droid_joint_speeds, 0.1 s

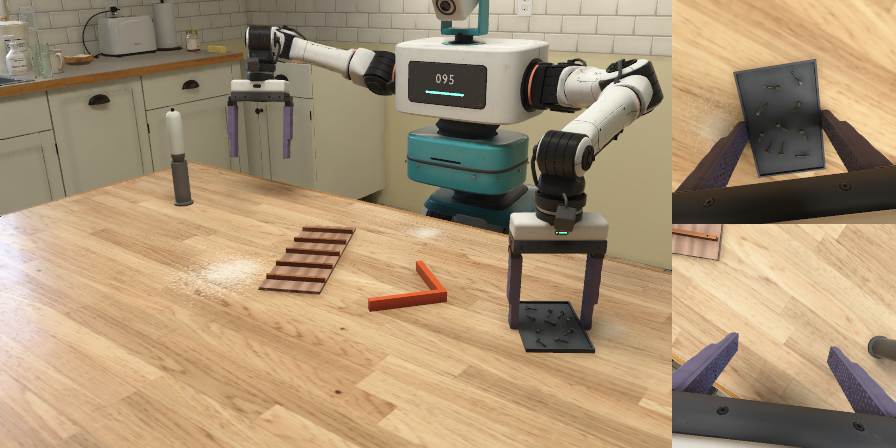R joints 136 73 -121 116 -76 83 13, 424 -328 889, 21 11 -97, 46 -89 0, 117. L joints 104 44 -122 50 -67 80 37, 576 455 773, 0 0 -100, 58 -81 0, 96. Torso joints 205. Base. Camera 1455 799 1275, -71 -62 -35, -65 76 -3

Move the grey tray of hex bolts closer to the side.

[0.01, 0.01, 0.00, 0.01, 0.00, 0.00, 0.00, 0.08, 0.05, 0.01, 0.00, 0.03, -0.01, 0.04, 0.02, 0.33, 0.000, 0.000, 0.000, 0.00]
